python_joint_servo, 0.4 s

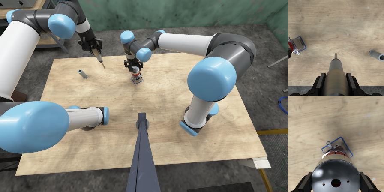R joints 40 17 99 113 93 48, 418 34 153, -1 -8 -100, 15 99 -8, 74. L joints 2 -15 105 90 90 2, 437 272 332, 0 0 -100, 0 100 0, 37. Camera -103 -4 839, 38 -2 -92, -6 -100 0
right.servo_j([0.695, 0.299, 1.726, 1.978, 1.630, 0.846])
right.gripper.move(0.074)
left.servo_j([0.037, -0.260, 1.834, 1.571, 1.569, 0.033])
left.gripper.move(0.037)

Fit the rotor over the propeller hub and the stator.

right.servo_j([0.694, 0.302, 1.731, 1.986, 1.630, 0.845])
right.gripper.move(0.064)
left.servo_j([0.036, -0.260, 1.831, 1.568, 1.568, 0.033])
left.gripper.move(0.028)
